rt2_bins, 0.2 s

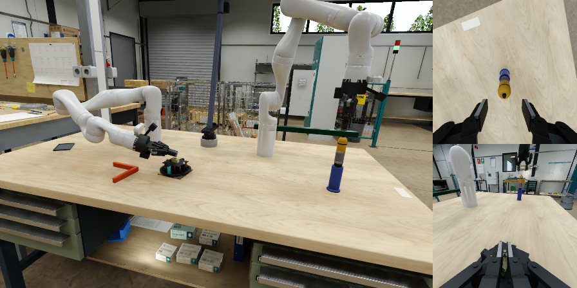R 435 -33 91, -28 92 -29, 96 30 0, 6. L 382 610 259, 0 -1 -100, 94 -34 0, 56. Camera 1278 377 410, -93 -24 -29, -26 96 3

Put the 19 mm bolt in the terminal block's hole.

0 129 125 126 146 134 128 254 128 128 128 128 128 128 87
